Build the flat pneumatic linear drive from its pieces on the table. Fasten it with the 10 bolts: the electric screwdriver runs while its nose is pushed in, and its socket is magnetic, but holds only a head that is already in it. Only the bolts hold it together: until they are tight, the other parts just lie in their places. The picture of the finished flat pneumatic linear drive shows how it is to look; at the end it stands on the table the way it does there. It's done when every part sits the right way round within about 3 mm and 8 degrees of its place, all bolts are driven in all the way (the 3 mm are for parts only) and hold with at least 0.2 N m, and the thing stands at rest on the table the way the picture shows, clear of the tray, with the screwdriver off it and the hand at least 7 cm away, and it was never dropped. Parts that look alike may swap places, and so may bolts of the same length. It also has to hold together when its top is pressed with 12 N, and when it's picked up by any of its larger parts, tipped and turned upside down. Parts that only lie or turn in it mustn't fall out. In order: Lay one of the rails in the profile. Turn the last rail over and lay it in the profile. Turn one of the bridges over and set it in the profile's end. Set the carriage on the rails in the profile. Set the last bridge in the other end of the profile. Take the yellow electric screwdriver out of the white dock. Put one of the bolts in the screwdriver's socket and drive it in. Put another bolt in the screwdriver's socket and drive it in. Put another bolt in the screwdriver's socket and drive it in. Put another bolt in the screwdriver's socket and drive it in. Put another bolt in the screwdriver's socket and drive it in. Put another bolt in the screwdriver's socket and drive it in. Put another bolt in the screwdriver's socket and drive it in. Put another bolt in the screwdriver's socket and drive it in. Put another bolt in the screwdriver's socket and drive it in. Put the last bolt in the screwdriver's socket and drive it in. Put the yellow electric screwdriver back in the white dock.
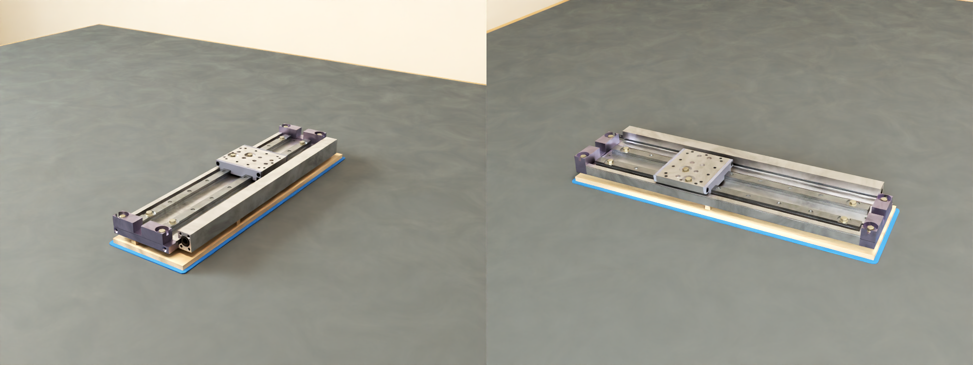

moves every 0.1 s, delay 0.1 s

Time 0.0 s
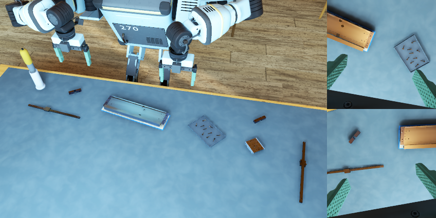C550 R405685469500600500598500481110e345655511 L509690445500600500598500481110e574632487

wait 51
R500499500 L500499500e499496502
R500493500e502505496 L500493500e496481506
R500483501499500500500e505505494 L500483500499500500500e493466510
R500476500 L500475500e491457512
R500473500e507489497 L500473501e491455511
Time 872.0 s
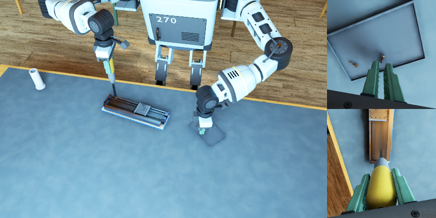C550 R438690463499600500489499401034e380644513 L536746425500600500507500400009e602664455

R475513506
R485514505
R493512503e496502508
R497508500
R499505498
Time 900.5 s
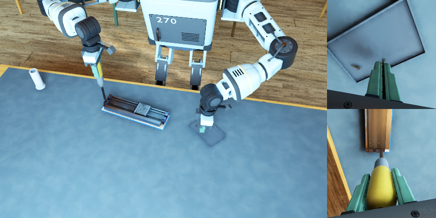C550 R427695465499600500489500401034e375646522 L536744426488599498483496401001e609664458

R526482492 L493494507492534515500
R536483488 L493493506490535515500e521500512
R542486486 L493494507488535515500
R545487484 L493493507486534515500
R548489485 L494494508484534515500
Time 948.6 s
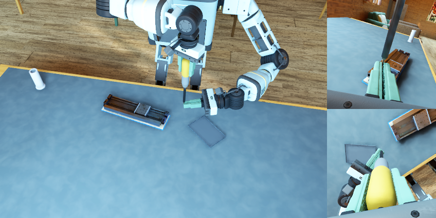C550 R517673440500600500419500559034e449623477 L516718440401509493493499600001e624709500

R500499500499497500500 L500498500
R501499500499487500500 L500498499
R501499500500479500500 L500498499
R501500500500475500500
R500500500500475500500 L501498500
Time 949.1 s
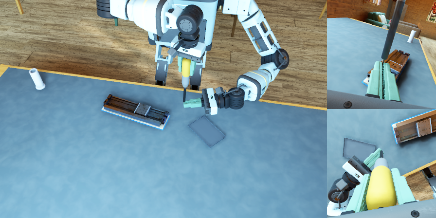C550 R517673440500600500408500540034e449624476 L516718440401510493493499600001e624709500

R500500501500475500500 L501499501
R500500501500475500500 L500499502
R500501500500474500500 L498499502
R500500499500475500500 L498499501
R500500499499475500500 L498499499
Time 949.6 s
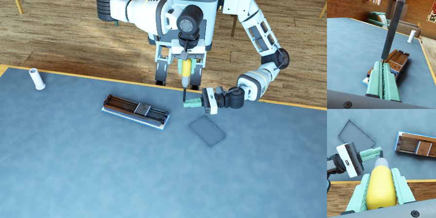C550 R517673440500600501400500493034e449626476 L516718441401510493493499600001e624709500

R500500500499474499500 L498499498
R500500500499475499500 L499499498
R501500500500475499500 L501499499
R501500500500475499500
R501500501500475499500 L501499501
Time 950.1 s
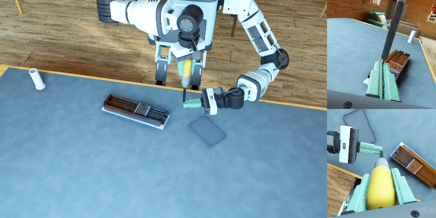C550 R517673440499600500414499448034e449627475 L516718440401510493493499600001e624709500

R500500501500475500500
R500500500500475500500 L500499501
R500500499500475500500
R500500499500475500500 L500499501500500501500
R500500499500475500500 L500499500
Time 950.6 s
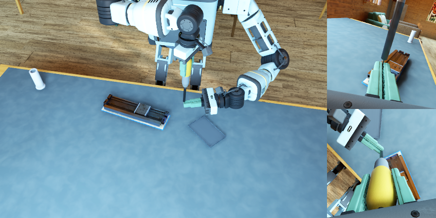C550 R517673440500600500447500415034e449629475 L516717440401510493493499600001e624709500

R500499500500474500500
R500500500499474500500
R501500501499478500500
R500500500500488500500
hold
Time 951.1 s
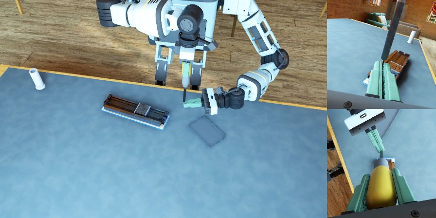C550 R517673440499600500489500401034e449630475 L516717440401509493493499600001e624709500

R500500500
hold
hold
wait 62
L500500500500500500514
L500500500500500500510
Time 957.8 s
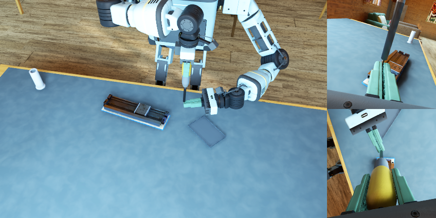C550 R517673440499600500489500401034e449630475 L516717440401509493493499600008e624709500

hold
hold
L501501500
L503501501
L507501501
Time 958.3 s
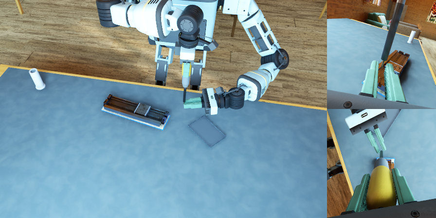C550 R517673440500600500489500401034e449630475 L517718440401509493493499600011e624709500

L513500500
R498501501 L521498497
R494504501 L529496494
R487510499 L536495493
R480517498 L541492492
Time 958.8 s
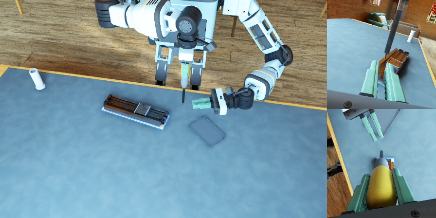C550 R515674440500600500489500401034e448631474 L528717439401509493493499600011e628707503

R473524498 L541492493
R468529498e469513503 L536492495
R468531498 L528494496
R472529498 L519496497
R480526499 L511499498
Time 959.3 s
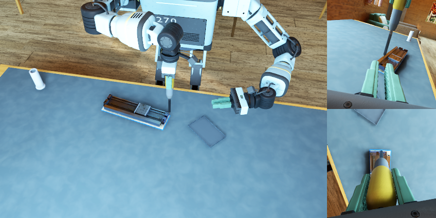C550 R500689439500600500489500401034e434638475 L547713436401509493493499600011e637700508

R487520499
R493514501
R497509501
R500504500
R501501500
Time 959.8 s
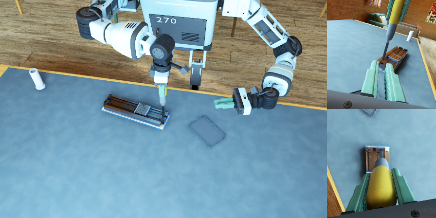C550 R495698438500600500489500401034e428644476 L548713436401509493493499600011e638699508

hold
hold
hold
hold
hold
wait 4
